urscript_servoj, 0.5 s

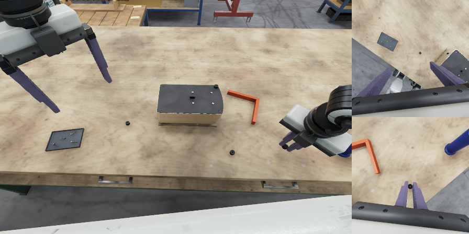R joints 98 85 -118 135 -118 79 109, 331 -385 811, 15 -20 -97, -81 -59 -1, 15. L joints 110 45 -95 104 -75 95 -81, 441 199 998, 1 -1 -100, 64 -77 2, 128. Torso joints 320. Base. Head -5 55. Camera 142 -7 1279, 58 -5 -82, -9 -100 0
servoj([1.7115, 1.4774, -2.0631, 2.3518, -2.0658, 1.3863, 1.9022]) # right
rq_move(225) # right
servoj([1.9119, 0.7897, -1.6502, 1.8221, -1.3036, 1.6629, -1.4101]) # left
rq_move(0) # left
set_torso([0.320])
set_base([0.000, 0.000, 0.0000])
set_head([-0.0911, 0.9535])

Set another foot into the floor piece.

servoj([1.8288, 1.2213, -2.0022, 2.2746, -1.8359, 1.3569, 1.5146]) # right
rq_move(235) # right
servoj([1.9134, 0.7893, -1.6495, 1.8222, -1.3031, 1.6640, -1.4096]) # left
set_base([0.000, 0.000, 0.0003])
